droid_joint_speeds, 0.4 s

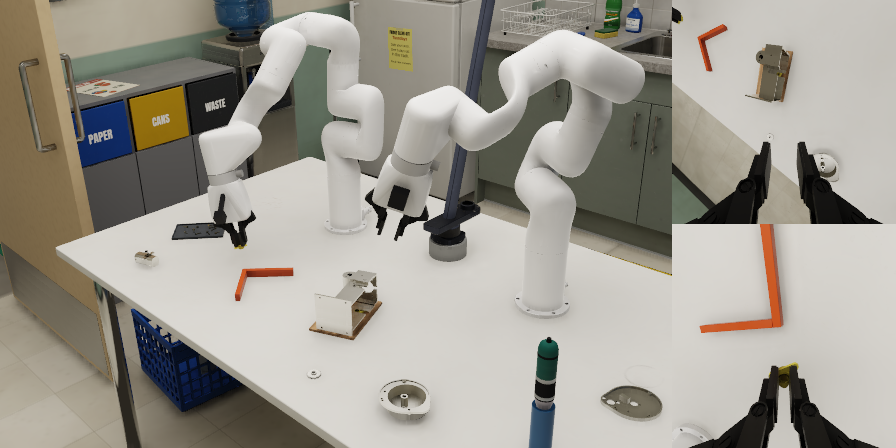R joints 12 -5 -22 148 16 41 -61, 417 -359 88, -1 22 -97, 61 -77 -18, 11. L joints 35 -21 -24 127 12 69 -140, 437 208 303, -1 -35 -94, -52 80 -29, 27. Camera 1446 1161 953, -61 -67 -42, -73 69 -5

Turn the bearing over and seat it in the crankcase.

[0.07, -0.07, 0.06, -0.16, 0.86, 0.55, 1.00, 0.94, -0.01, 0.06, -0.19, 0.22, 0.91, -0.15, 0.56, 0.69]
